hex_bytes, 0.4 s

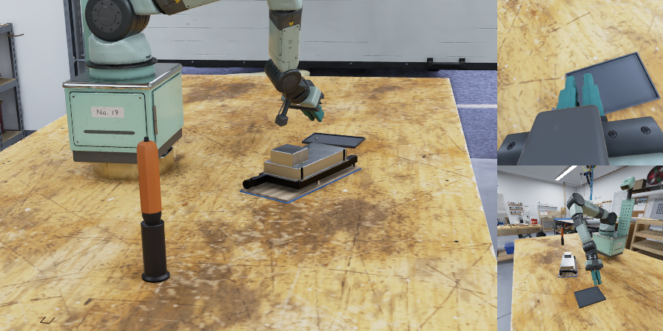R 170 498 2034, 42 64 65, 84 0 -55, 12. Camera 570, -1 30 95, 100 2 0

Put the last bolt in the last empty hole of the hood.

73B7F189A8158027EEE01
